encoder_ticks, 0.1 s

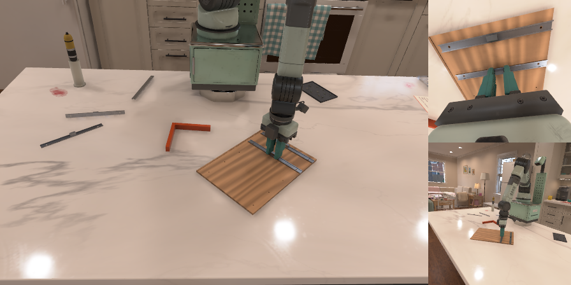R joints -33 58 -14 107 39 21 35, 420 140 27, -1 1 -100, 73 68 0, 21. Camera 1155 -93 649, -78 5 -62, 3 100 4
1675,2706,1886,3262,2491,2286,2446,21

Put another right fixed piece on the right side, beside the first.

1675,2706,1886,3262,2491,2287,2446,30
